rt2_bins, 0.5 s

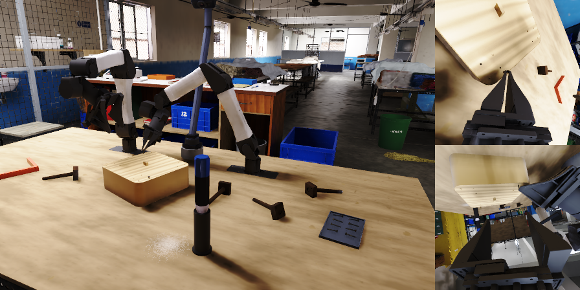R 304 -155 943, -8 80 -59, -100 -8 3, 74. L 246 -74 861, 72 -6 -70, 36 -82 45, 5. Camera 1135 604 1220, -88 -37 -30, -39 92 2

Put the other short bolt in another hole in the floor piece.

0 128 128 128 128 128 128 3 128 128 126 128 128 128 255
